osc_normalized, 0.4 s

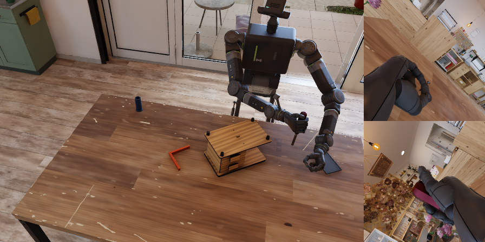R 616 253 1121, 6 96 28, 99 -9 11, 0, tips 67 96 77, 21 33 81, 5 28 67, -11 27 62, -27 37 71. L 703 275 892, 57 -81 -12, -82 -58 0, 0, tips 20 -41 105, 19 -53 107, 7 -45 63, -10 -43 56, -22 -42 51. Base. Camera 1743 -56 2065, -70 -20 -69, -27 96 -1

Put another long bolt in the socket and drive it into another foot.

[0.000, 0.000, 0.000, 0.000, 0.000, 0.000, 1.00, 0.000, 0.000, 0.000, 0.000, 0.000, 0.000, 0.000, 0.000, 0.000, 0.000, 0.000, 0.000, 0.000, 0.000, 0.000, -0.135, -0.188, 0.106, -0.276, -0.170, -0.298, 1.00, -0.001, 0.000, 0.006, 0.000, 0.000, 0.000, 0.000, 0.000, 0.000, 0.000, 0.000, 0.000, 0.000, 0.000, 0.000, 0.000, 0.000, 0.000]
